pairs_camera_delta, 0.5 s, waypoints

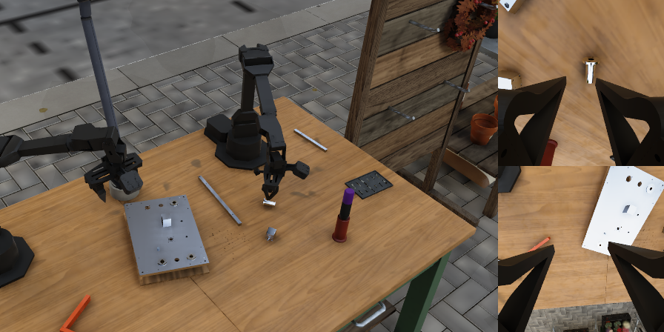R -356 75 1683, -8 72 69, 78 -39 49, 66. L 70 92 2073, -7 77 64, 16 -62 77, 36. Camera 2194, 7 -78 -63

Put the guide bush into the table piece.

L: position x=+13 y=+7 z=+21 rotation rx=-0.2 ry=-3.4 rz=-3.0 grip=+1
